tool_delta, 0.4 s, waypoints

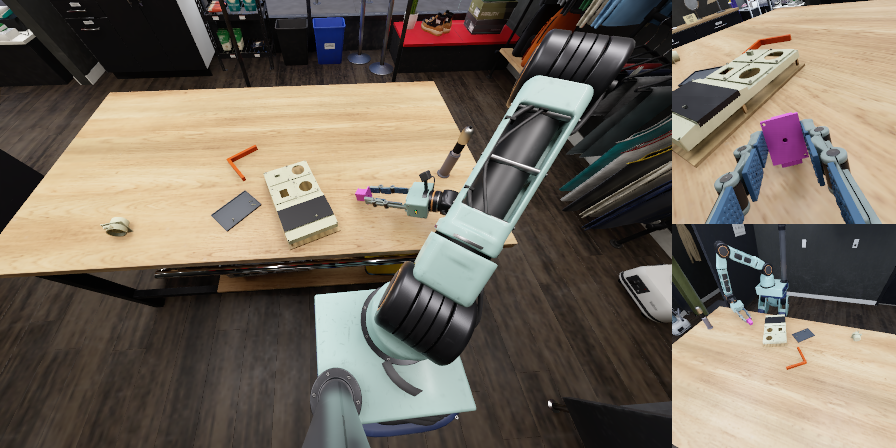R 127 606 463, -84 37 40, 43 0 90, 39. Base. Camera 1427, 0 87 50, 100 0 0

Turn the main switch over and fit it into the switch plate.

R605564542485470510495 B500500500
